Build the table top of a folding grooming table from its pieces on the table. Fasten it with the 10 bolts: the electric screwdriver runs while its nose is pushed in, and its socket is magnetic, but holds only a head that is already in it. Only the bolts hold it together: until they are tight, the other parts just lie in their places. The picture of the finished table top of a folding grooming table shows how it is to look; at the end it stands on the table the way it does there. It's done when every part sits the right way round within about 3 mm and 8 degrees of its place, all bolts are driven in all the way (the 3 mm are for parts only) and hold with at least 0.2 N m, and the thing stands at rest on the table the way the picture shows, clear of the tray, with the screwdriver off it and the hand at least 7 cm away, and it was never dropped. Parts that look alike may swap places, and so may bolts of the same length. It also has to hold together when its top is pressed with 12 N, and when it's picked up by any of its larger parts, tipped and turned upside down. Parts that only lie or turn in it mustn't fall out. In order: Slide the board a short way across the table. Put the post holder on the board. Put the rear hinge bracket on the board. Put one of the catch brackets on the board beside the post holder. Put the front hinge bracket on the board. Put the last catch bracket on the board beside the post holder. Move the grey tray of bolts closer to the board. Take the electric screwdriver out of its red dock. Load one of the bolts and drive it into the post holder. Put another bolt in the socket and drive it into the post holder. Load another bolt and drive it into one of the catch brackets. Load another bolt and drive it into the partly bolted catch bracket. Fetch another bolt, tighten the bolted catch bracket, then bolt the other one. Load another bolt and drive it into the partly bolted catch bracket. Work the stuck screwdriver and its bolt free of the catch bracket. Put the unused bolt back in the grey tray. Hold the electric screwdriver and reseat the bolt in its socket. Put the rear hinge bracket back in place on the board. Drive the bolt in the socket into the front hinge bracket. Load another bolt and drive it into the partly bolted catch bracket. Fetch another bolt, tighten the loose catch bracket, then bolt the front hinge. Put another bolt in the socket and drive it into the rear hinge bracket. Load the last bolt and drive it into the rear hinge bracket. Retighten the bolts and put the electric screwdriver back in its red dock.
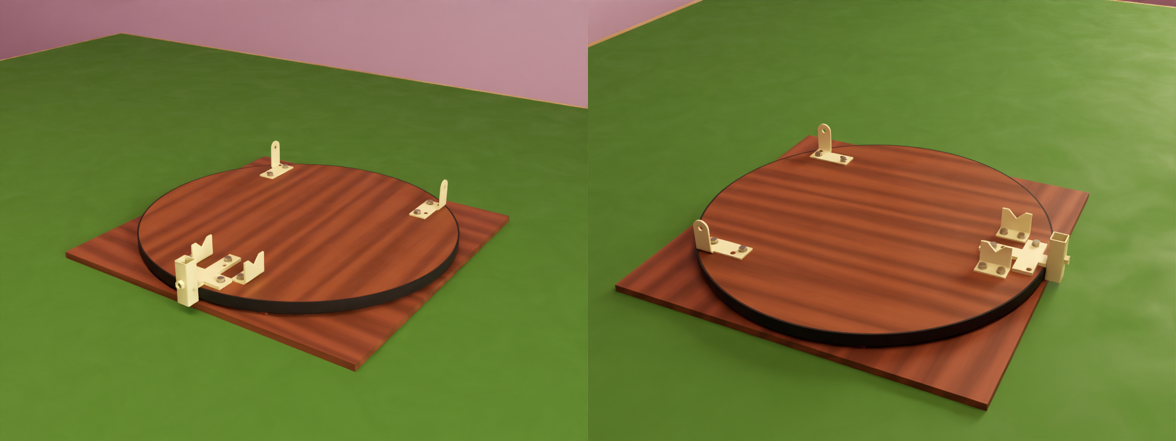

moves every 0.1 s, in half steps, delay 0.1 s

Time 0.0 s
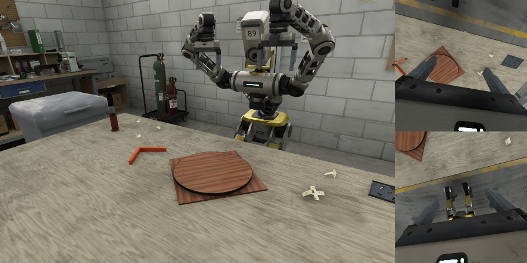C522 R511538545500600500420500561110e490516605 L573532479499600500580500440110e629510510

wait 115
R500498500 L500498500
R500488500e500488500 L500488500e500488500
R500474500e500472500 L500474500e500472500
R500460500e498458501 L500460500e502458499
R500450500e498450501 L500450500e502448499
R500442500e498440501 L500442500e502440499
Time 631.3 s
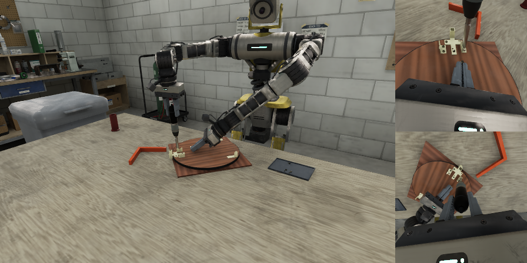C522 R473573479506599510413500550031e470517545 L490614481421561504506502600002e587534472

R494506495500554510500
R494506495500552510500
R492506496500552510500
R492506496500552510500
R492506496503552510490
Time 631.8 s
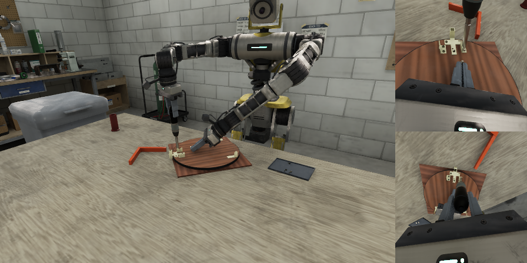C522 R473573479506599509447495584030e470518545 L490614481421561504506502600002e587534472

R492506496501554509490
R494506495503554510490
R494506495503552510490
R495508496504552509490
R495506496503552508500
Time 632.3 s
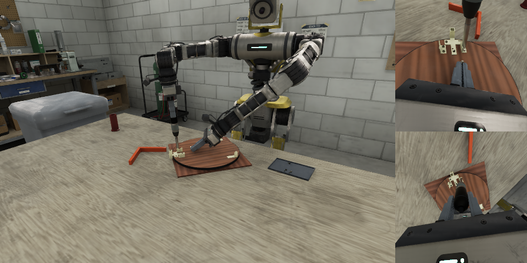C522 R472573479505600509493492599031e470518545 L490614481421561504506502600002e587534472

R495506496503550508500
R495506496501548509500
R496508498501544509500
R495508496502532506500
R495508496502520506500
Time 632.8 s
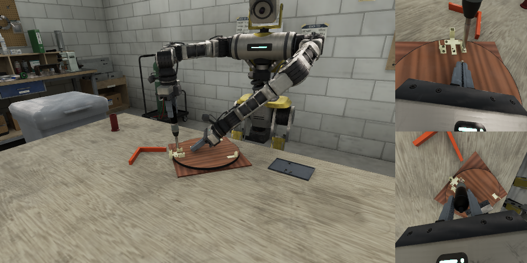C522 R472573479505600508538491592031e469518546 L490614481421561504506502600002e587534472

R496506495501510504500
R498508497501504504500
hold
hold
hold
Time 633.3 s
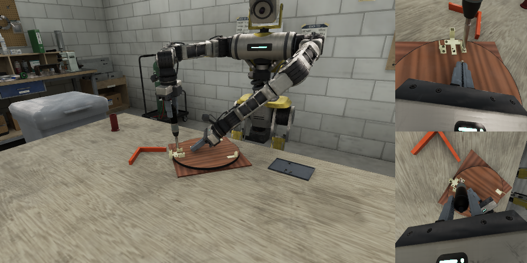C522 R472573479504600509547490588031e470518545 L490614481421561504506502600002e587534472

hold
R495506496
hold
hold
hold
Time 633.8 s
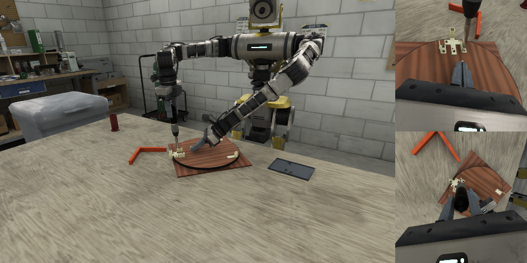C522 R472573479504600509547490588031e470518545 L490614481421561504506502600002e587534472

hold
hold
hold
hold
R496506495500498500509
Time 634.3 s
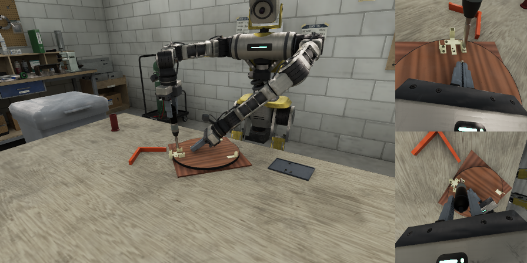C522 R472573479504600509547490588031e470518545 L490614481421561504506502600002e587534472

hold
hold
R498508497498500501509
R498506497
R498506497500500500509
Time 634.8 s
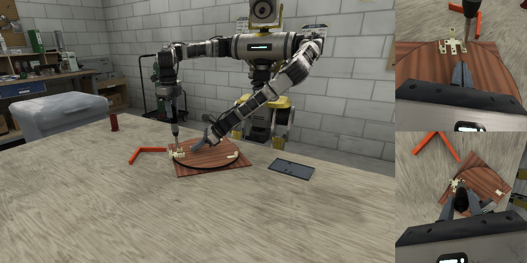C522 R472573479503600509547490588031e470518545 L490614481421561504506502600002e587534472

hold
R495508496
hold
R496512498497500500500
R496514498
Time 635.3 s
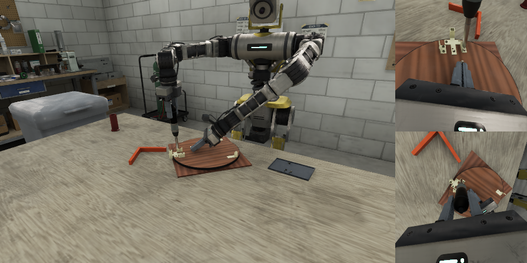C522 R472574479503600509547490588031e470518545 L490614481421561504506502600002e587534472

R496516498
R497516500500502500509
R497516500
R496516498
R496510498
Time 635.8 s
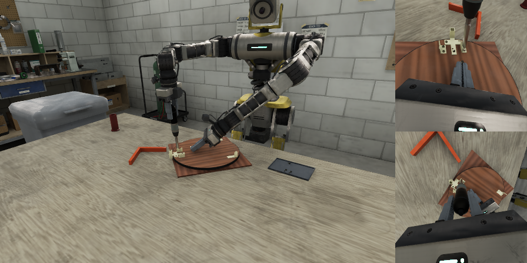C522 R472575479503600508548491587031e469519546 L490614481421561504506502600002e587534472

R496506498
hold
hold
hold
R496506498
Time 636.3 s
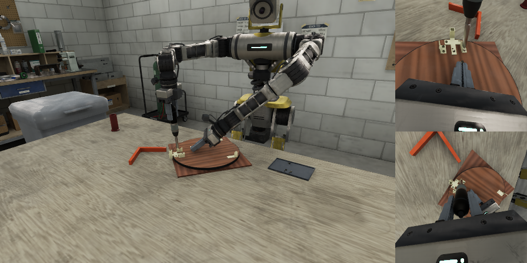C522 R472576479503600508548491587031e469519546 L490614481421561504506502600002e587534472

R496504498
R498504497500500500490
hold
hold
hold
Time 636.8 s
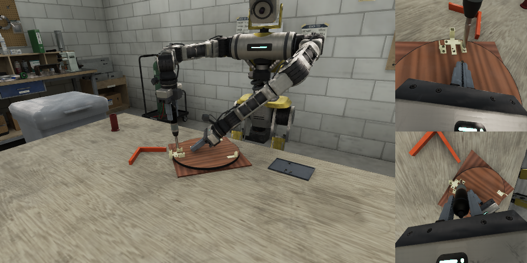C522 R472576479503600509548490587030e469519546 L490614481421561504506502600002e587534472

R495504496497500500500
hold
hold
R498504497498500501490
R496504495500500500490
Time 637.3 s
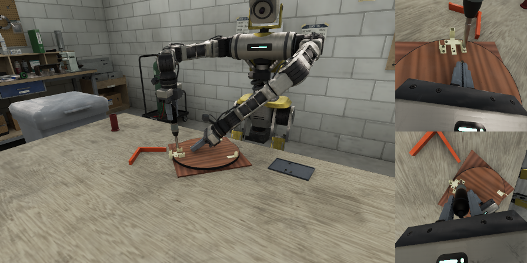C522 R472576480503600508548491587030e469519546 L490614481421561504506502600002e587534472

R496504495498500501490
hold
hold
R495506496
R494504495
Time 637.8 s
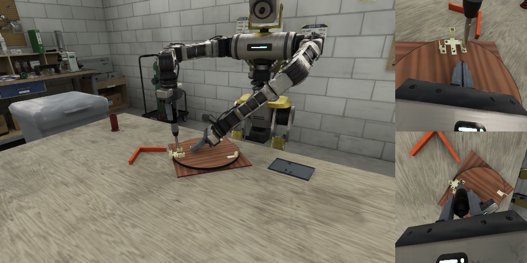C522 R472576480503600508548491587030e469519546 L490614481421561504506502600002e587534472

hold
hold
hold
hold
R495506496
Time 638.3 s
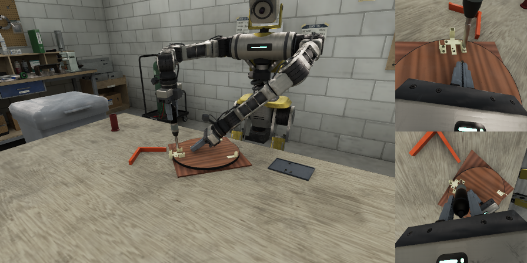C522 R472576479503600509548491587030e469519546 L490614481421561504506502600002e587534472

hold
hold
R496504495497500500490
R496506495499500498490
R496506495498500501490
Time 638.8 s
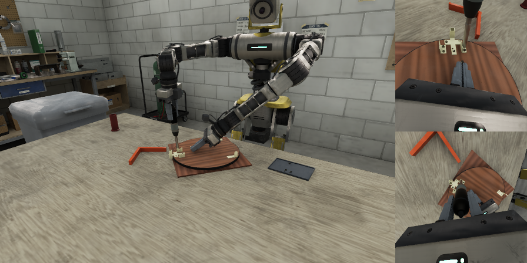C522 R472576480503600508548491587029e469519546 L490614481421561504506502600002e587534472

R496506495498500501500
hold
hold
R496506495498500501509
hold
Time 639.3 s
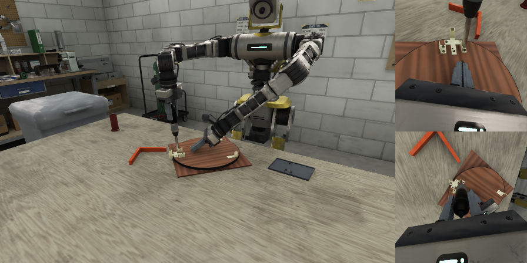C522 R472576479504600509548490587030e469519546 L490614481421561504506502600002e587534472

R496504498497500500509
R496506498
R496504495
R496504495
R496506495
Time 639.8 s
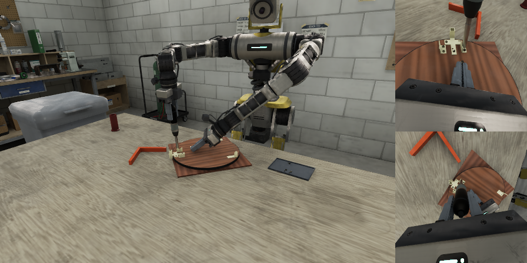C522 R472576480504600508548491587030e469519546 L490614481421561504506502600002e587534472

hold
R496508498500500500509
R496512498
R494516499497502500500
R494518499
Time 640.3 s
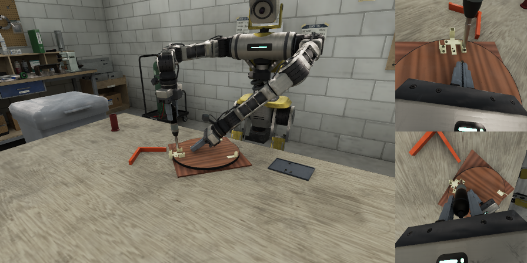C522 R472576479504600508548491587030e469519546 L490614481421561504506502600002e587534472

R494518499499502498509
R496516498500500500509
R496516498500500500509
hold
hold
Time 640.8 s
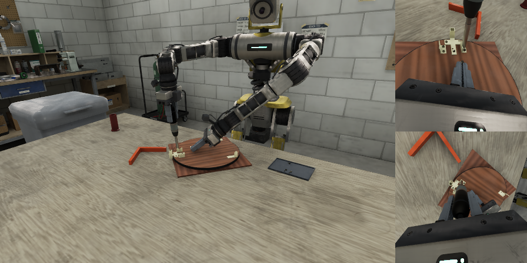C522 R472579480504600507549492587031e469520547 L490614481421561504506502600002e587534472

hold
hold
hold
R496504495
hold
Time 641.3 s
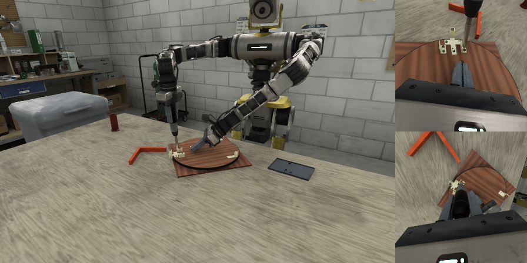C522 R472579480504600507549492587030e469520547 L490614481421561504506502600002e587534472

R496504495500500500490
hold
hold
R498504497500500500500
hold
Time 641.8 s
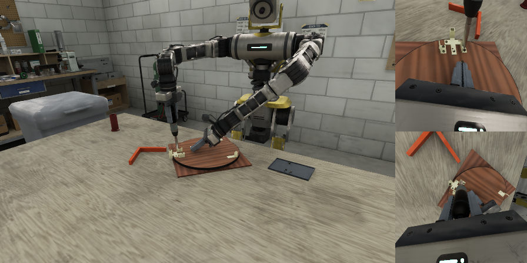C522 R472579480505600508549491587030e469521547 L490614481421561504506502600002e587534472

hold
hold
hold
R495502496
hold
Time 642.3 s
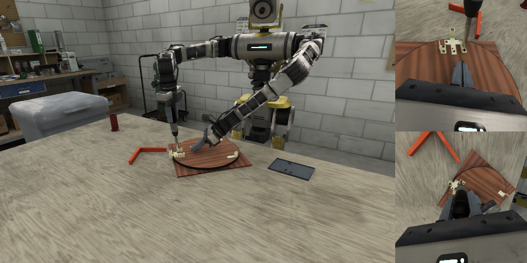C522 R472579480505600508549491587030e469520547 L490614481421561504506502600002e587534472

hold
hold
hold
R496504498
hold
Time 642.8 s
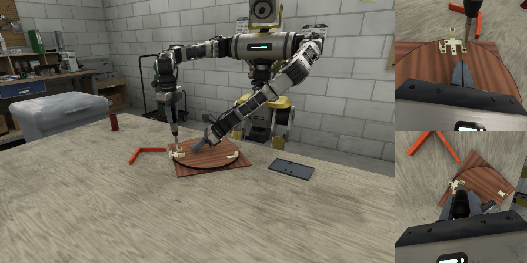C522 R472579480504600508549491587029e469520547 L490614481421561504506502600002e587534472

hold
R496506498
R498504497
hold
hold
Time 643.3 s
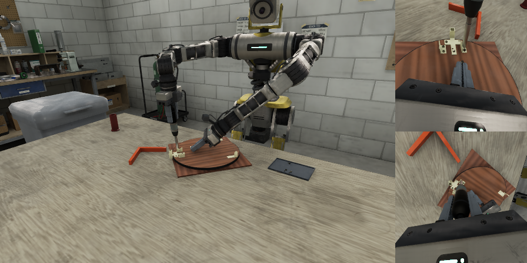C522 R472579480505600508549491587030e469520547 L490614481421561504506502600002e587534472

hold
hold
hold
hold
hold
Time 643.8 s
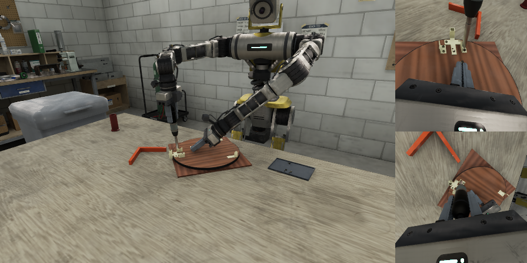C522 R472579480505600508549491587030e469520547 L490614481421561504506502600002e587534472

hold
hold
hold
hold
hold
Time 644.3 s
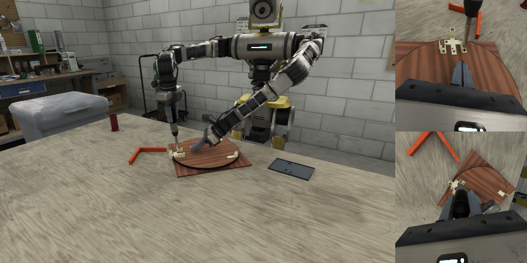C522 R472579480505600508549491587030e469520547 L490614481421561504506502600002e587534472

hold
hold
hold
hold
hold
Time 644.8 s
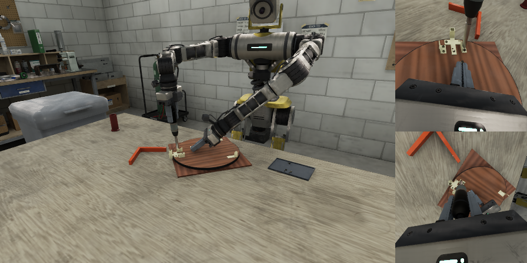C522 R472579480505600507549491587030e469520547 L490614481421561504506502600002e587534472

hold
hold
R496506498
hold
hold
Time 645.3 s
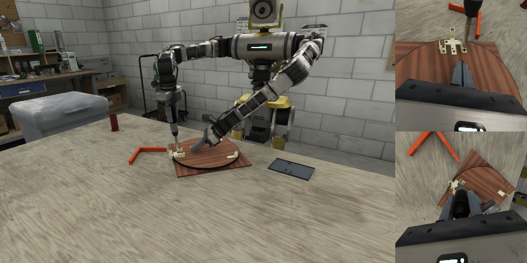C522 R472579480505600508549491587030e469520547 L490614481421561504506502600002e587534472

hold
hold
hold
hold
hold
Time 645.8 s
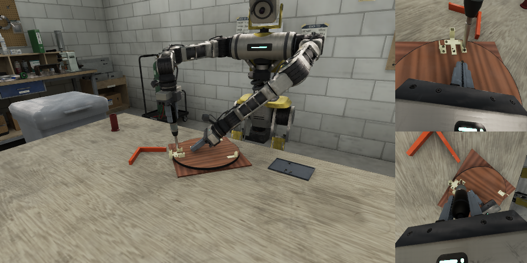C522 R472579480505600508549491587030e469520547 L490614481421561504506502600002e587534472

hold
hold
R495506496502500499490
R496506498500500500490
R495506496500500500490
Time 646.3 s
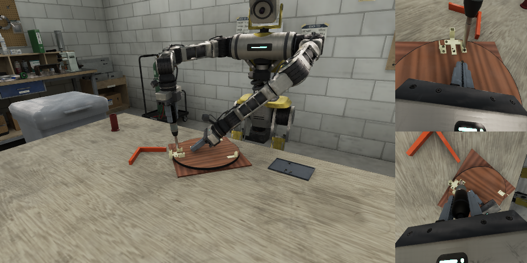C522 R472579480505600508549491587030e469520547 L490614481421561504506502600002e587534472

R494506495
R492506493
R490504493502500499500
R489504491
R489504491
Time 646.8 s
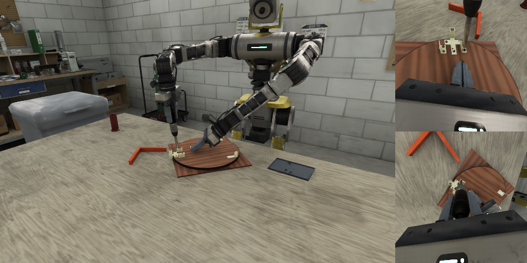C522 R471579480506599509549489587030e469520546 L490614481421561504506502600002e587534472

R489504491500500503500
R487504489
R486502488501500502500
hold
R486504491
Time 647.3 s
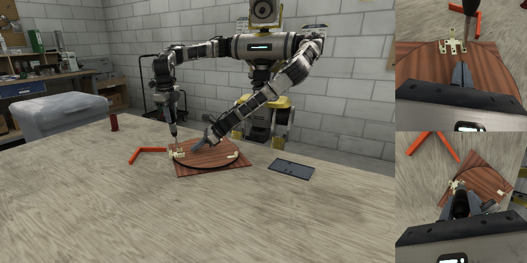C522 R471579479508599511549487586030e471520544 L490614481421561504506502600002e587534472

hold
hold
hold
hold
R489504491497500502490
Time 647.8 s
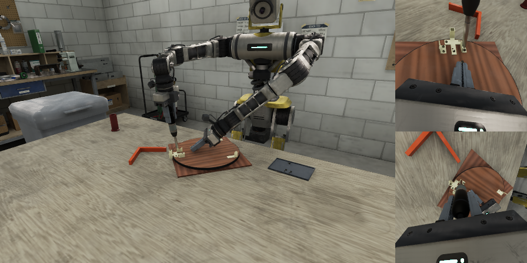C522 R470578479508599511549486586029e471520544 L490614481421561504506502600002e587534472

R489504491497500502490
R489504491498500504490
hold
hold
hold
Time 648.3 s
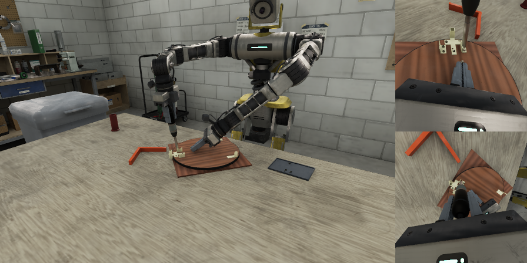C522 R470578479509599511548486586030e471520543 L490614481421561504506502600002e587534472

R489506491497500502490
R489506491497500502490
R489506491497500502490
hold
L509544509
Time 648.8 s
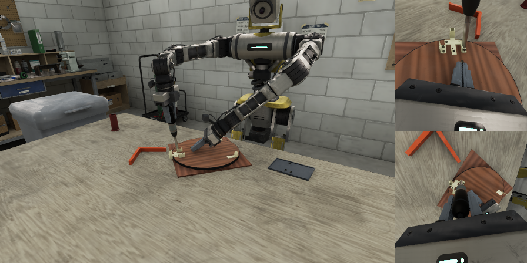C522 R470578479509599511548486587030e471520543 L490614481421561504506502600002e587534472

hold
hold
R489506491
hold
hold
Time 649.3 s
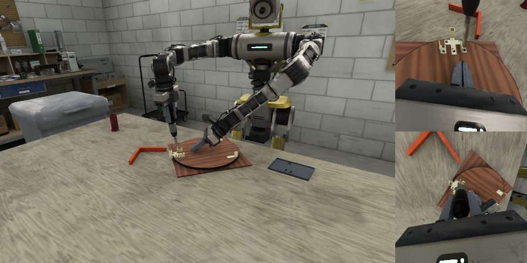C522 R471578479508599511548486587030e471520544 L490614481421561504506502600002e587534472

hold
hold
hold
hold
hold
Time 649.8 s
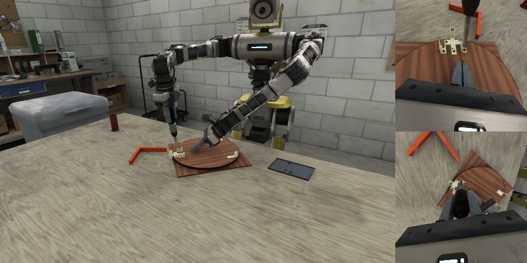C522 R471578479508599511548487587030e471520544 L490614481421561504506502600002e587534472

hold
hold
hold
hold
hold
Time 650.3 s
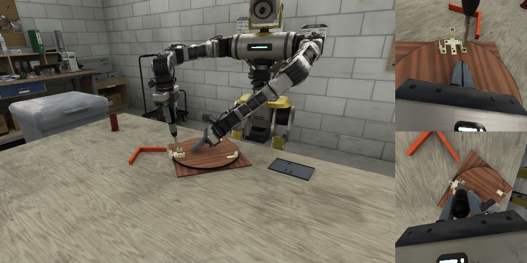C522 R470578479508599511548486587030e471520543 L490614481421561504506502600002e587534472

hold
hold
hold
hold
hold
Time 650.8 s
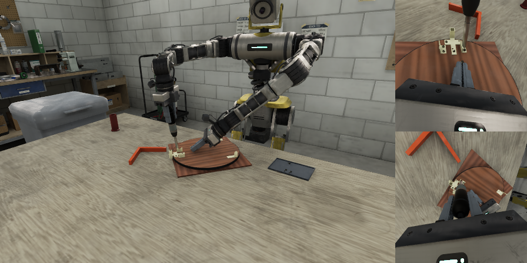C522 R471578479508599511548486587030e471520543 L490614481421561504506502600002e587534472

hold
hold
hold
hold
hold
